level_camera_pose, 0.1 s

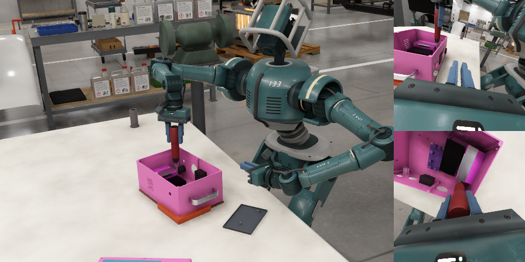R -112 649 1529, -3 100 -5, -94 -2 34, 34. L 132 697 1389, -57 9 81, 82 1 57, 9. Base. Camera 833, -2 38 93, 100 5 0
R472662632497600495406498534034 L533674597443509581582501557009 B500500500

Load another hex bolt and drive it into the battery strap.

R472663632497600495406499534000
